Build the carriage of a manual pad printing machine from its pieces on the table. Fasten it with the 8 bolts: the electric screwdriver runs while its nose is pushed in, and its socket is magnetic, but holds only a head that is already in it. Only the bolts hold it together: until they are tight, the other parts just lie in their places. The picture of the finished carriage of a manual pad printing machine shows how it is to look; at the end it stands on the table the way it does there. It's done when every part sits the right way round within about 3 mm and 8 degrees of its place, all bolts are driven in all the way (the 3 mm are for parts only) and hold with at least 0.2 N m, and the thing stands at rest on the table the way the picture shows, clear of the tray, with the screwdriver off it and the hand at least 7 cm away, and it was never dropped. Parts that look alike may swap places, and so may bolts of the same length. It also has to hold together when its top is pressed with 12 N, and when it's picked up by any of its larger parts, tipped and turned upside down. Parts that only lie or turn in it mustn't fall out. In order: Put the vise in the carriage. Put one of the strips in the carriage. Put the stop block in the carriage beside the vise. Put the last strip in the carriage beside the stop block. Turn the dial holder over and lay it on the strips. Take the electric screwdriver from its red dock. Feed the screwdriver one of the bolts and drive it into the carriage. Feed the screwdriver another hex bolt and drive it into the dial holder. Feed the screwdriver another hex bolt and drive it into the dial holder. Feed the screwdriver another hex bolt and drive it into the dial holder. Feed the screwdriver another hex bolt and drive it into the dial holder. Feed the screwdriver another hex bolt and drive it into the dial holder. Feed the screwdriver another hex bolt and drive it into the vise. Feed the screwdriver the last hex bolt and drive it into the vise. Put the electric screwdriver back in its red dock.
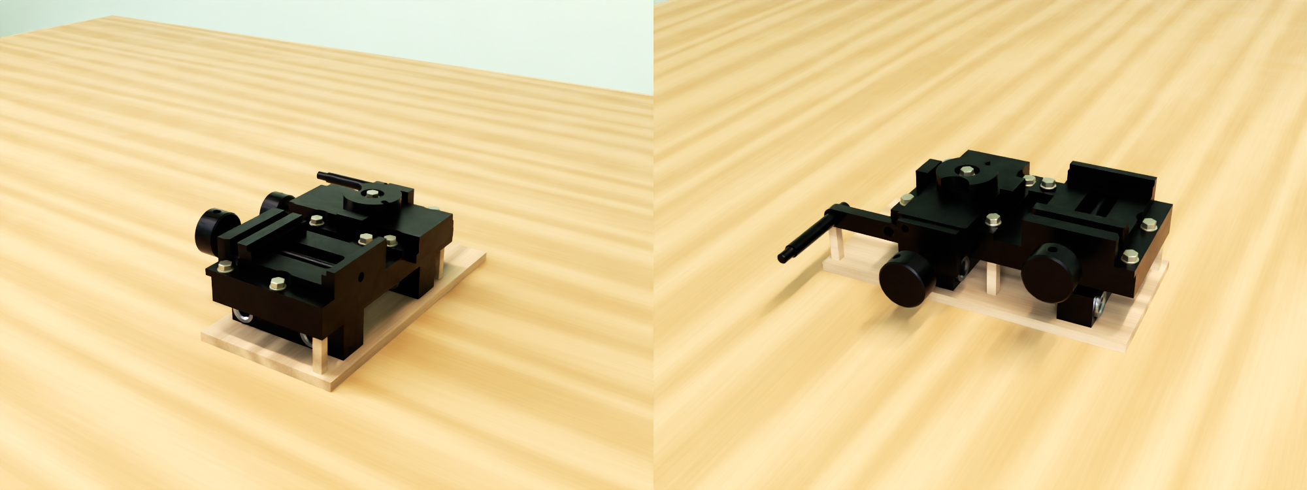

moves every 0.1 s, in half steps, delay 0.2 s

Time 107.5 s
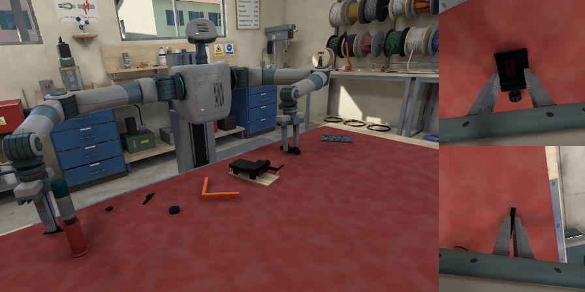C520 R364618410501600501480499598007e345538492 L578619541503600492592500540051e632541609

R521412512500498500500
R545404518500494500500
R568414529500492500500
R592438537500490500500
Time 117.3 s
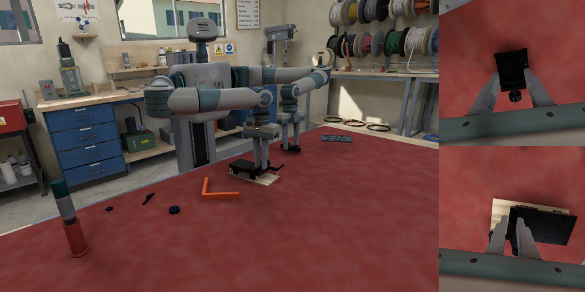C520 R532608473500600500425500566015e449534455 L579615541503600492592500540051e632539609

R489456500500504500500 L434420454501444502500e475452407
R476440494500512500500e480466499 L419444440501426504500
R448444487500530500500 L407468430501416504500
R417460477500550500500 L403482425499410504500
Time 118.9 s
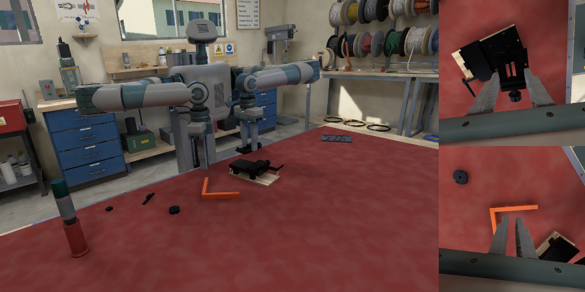C520 R477598458501600500531500595015e394529458 L522598499502600500440501580051e594527545

R378500469501574502500 L487524492
R378500469501576502500
R378498469499576503500
R378498469499576503505
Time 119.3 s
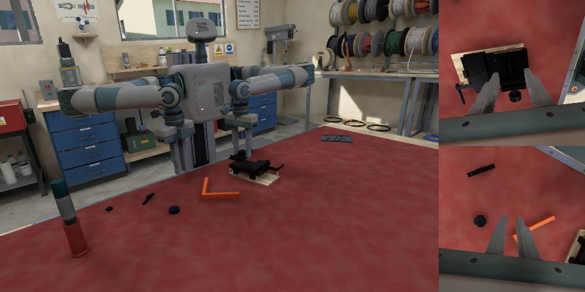C520 R456598452501600500568499573020e375530467 L516603494500600500425500566051e587530540

R378498468498574501500
R380498467500574500506
R380498467500574500500
R382496466501574502507
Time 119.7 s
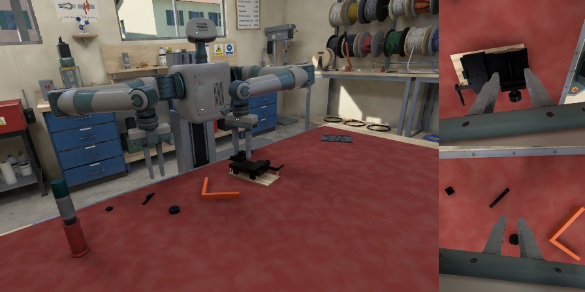C520 R436598446501600500593499537031e359533478 L516603494500600500425500566051e587530540

R382496466499574503500
R380498467499574503505
R383506470499572503500
R388514472500568500500
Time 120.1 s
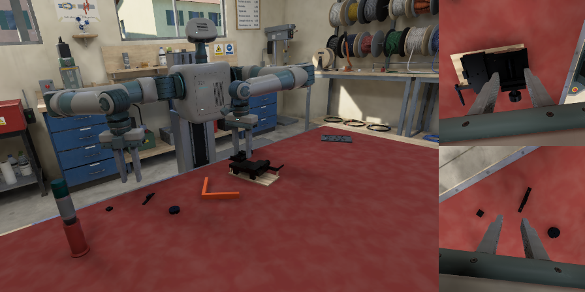C520 R416598440501600500600499494043e348535489 L516603494500600500425500566051e587530540

R409534478498556501500
R432554482498542501500
R459562492499526503500
R478554497499512503505
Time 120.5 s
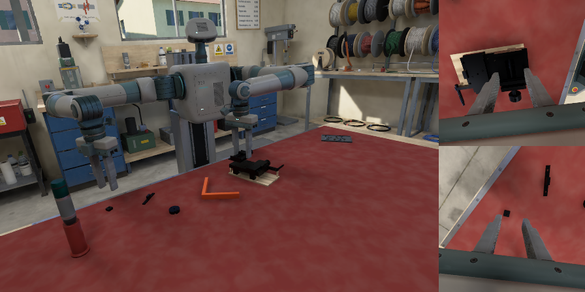C520 R398602436501600500591499458043e341536498 L516603494500600500425500566051e587530540

R492534501
hold
R501504502500500500497
hold
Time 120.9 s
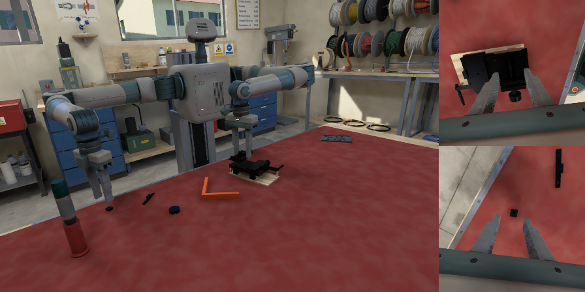C520 R394610435500600500587500451048e339537499 L516603494500600500425500566051e588530540

hold
hold
hold
hold
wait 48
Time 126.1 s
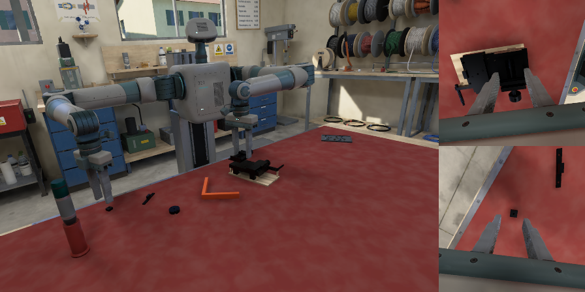C520 R394611434500600500587500451045e340537499 L516603494500600500425500566051e587530540

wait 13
R501502504500500500493 L501500504
R503514503 L501508504
R506528504498500501491 L504516505
R508542504497498499500 L504520505
R508544504 L504520505
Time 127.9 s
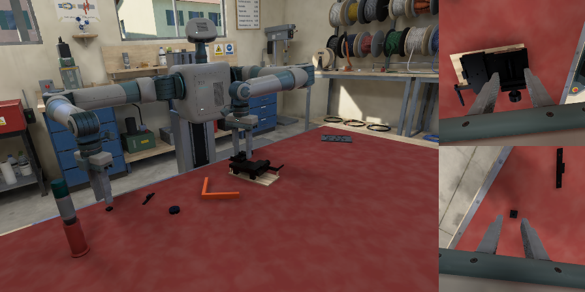C520 R395612435500600500587501451029e340537499 L516605494500600500425500566051e588531540

R506538504 L501516504
R503526503500500500500 L499510504
L498506505
R501502502500500500471 L497502503
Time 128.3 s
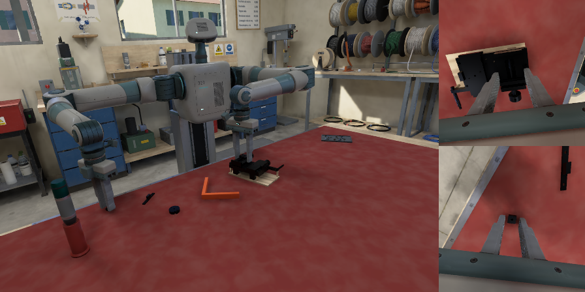C520 R396619435500600500587500451029e340537498 L517608494500600500425500566051e588533540

R501498502 L498500501
L499500498
L504500499
L506500500
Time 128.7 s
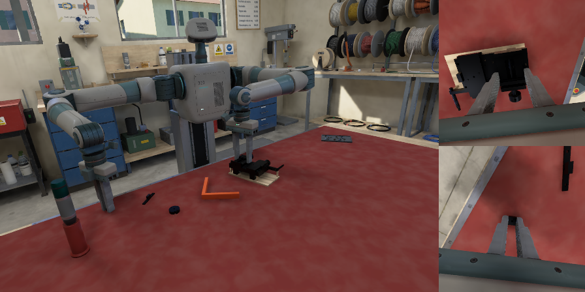C520 R396621435500600500587500451016e340537498 L516609494500600500425500566051e588534540

L507500502
L508500505
L505500509
L503500509
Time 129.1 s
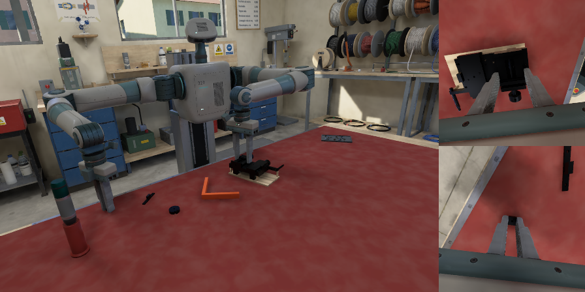C520 R396621435500600500587500451016e340537498 L516609494500600500425500566051e588534540

L499502509
L498502507
L497502503
L499502503
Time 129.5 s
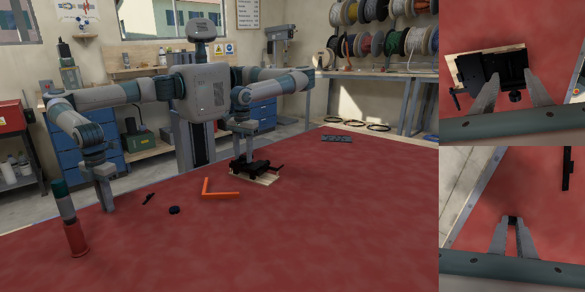C520 R396621435500600500587500451016e340537498 L516609494499600500425500566051e589534540

L501504502
hold
L503504503
hold
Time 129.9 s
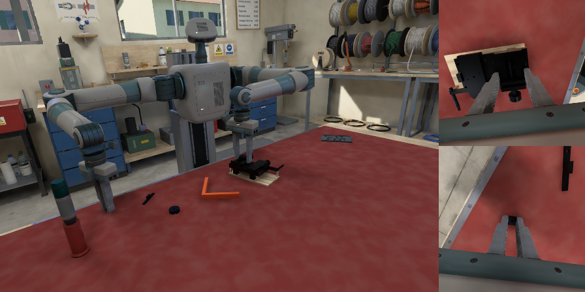C520 R396621435500600500587500451016e340537498 L516609494500600501425499566051e588534540

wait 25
R501496502
R501486502 L501502504
R501470502 L501500504497500499514
R503442503 L501500504497500499511
R509416507500498500500
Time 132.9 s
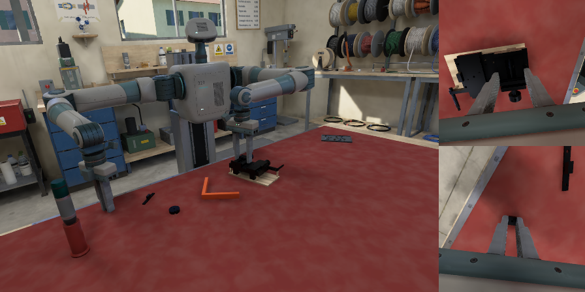C520 R396620435500600500587500451016e340537498 L516609494500600501425500566051e588534540

R527400516500492500500 L501488502
R549400523500484500500 L501474502
R574420533501476502500 L501448502
R595442540501470502500 L505430507
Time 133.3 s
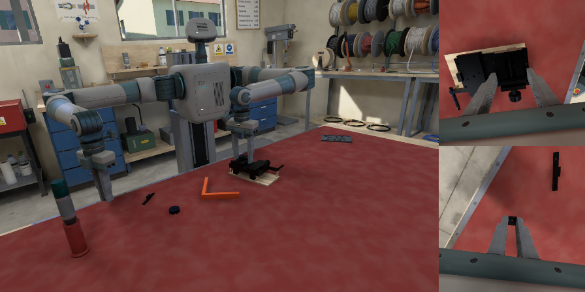C520 R397609435500600499588499453016e340536499 L517609495500600500425501566062e588534540

R610468545503466501500 L525436529
R614484546502462499500e547488443 L552458556
R617494547502462499500 L572482576
R620496550499462498500e559484438 L582492585
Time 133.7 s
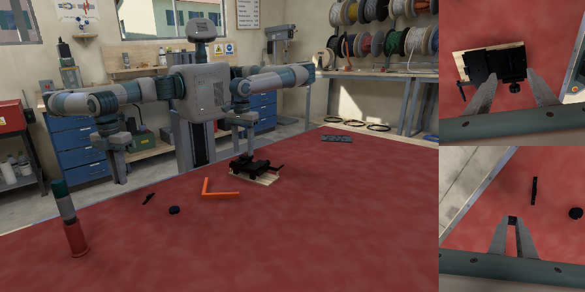C520 R411598441499600499594500467016e344535493 L518600496500600499425501566062e589528541

R620500550499462498500 L582498587
R619500548499462498500e574486435 L580498586
R618500549502462499500 L581500588e572506587
R620498550502464499500e590484431 L581498588
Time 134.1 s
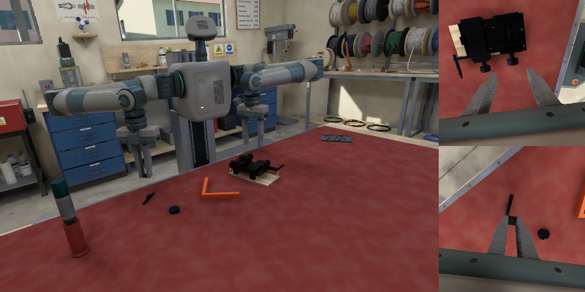C520 R431597448500600499599500489016e354533483 L530597508500600499425501566062e603526553

R619498553500464500500 L583498589
R618494551499462498500e601474438 L582494587502500499500
R616498552499462498500 L580498586e557510605
R616496550499462498500e612484445 L573498580
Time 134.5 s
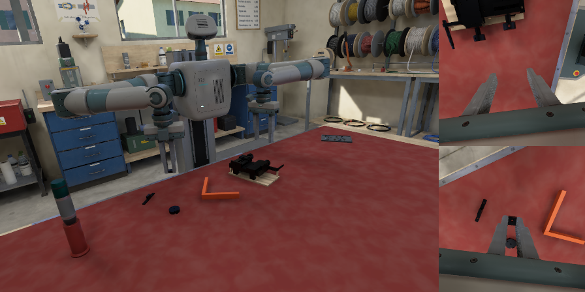C520 R451598456500600500599500510016e368532471 L544597522500600499425501566062e616525568

R618496549500462500500 L558498562
R617494547500462500500 L542496545
R616498550502462499500e626488461 L524500525
R615500548502464499500 L511500513
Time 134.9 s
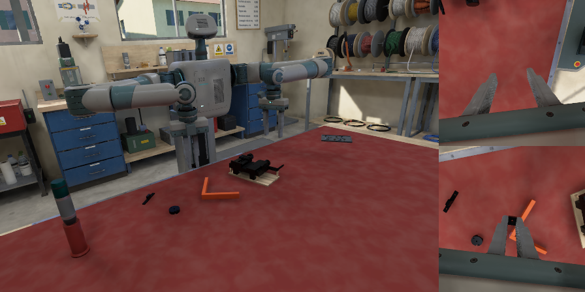C520 R471597464500600499595500532016e386529461 L557597535500600499425501566062e625526585

R615498548499464498500
R618494549499464498500
R616496552499462498500e634494488
R616500552499462498500 Le498498501
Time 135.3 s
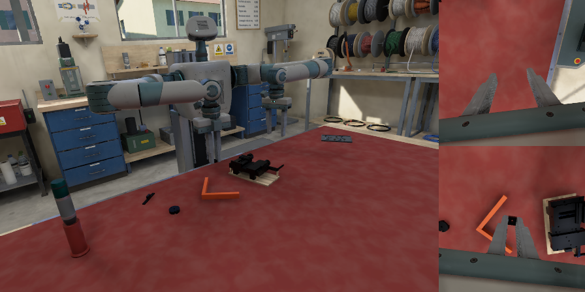C520 R490598471500600500586500551016e408527455 L560597538500600500425501566062e627527590

R608510546500466500500
R593522539500470500500
R565532526499480498500
R535538515499488498500
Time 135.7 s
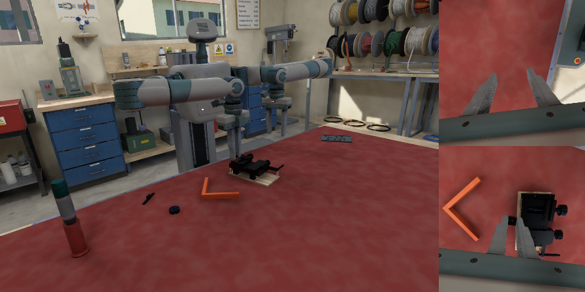C520 R510598479500600500573500569016e430527453 L560597538501600500425501566062e626527590

R513528506
hold
hold
hold
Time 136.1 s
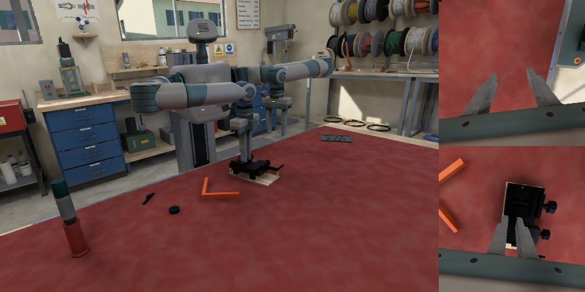C520 R519604482500600500566501575016e439530453 L560597538501600500425501566062e626527590

hold
hold
hold
hold
hold
R499498503
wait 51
R498502501
R497510499
R497518499
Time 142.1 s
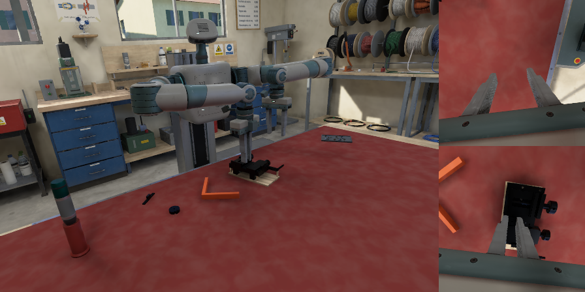C520 R519604482500600500566500575016e439531453 L560597538501600500425501566062e626527590

R497522499
R498520501
R496516501
R497510503
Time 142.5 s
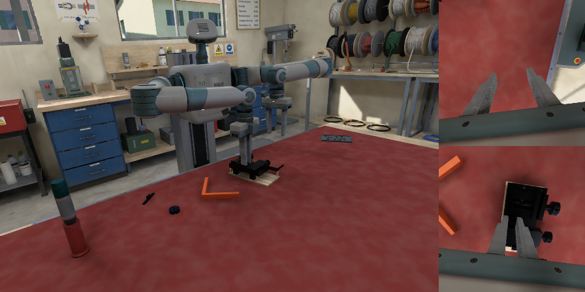C520 R518607482500600500566500575016e439532453 L560597538501600500425501566062e626527590

hold
R497502503
R499502503
R499504503
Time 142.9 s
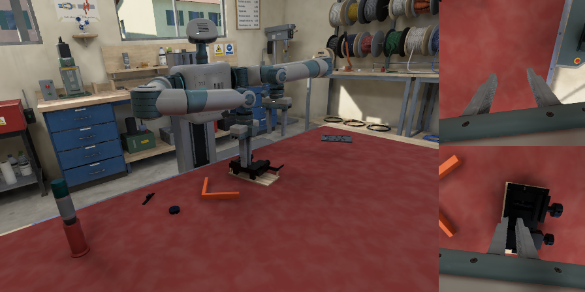C520 R518609482500600500566500575016e439534453 L560597538501600500425501566062e626527590

R498504501
R498504501
hold
hold
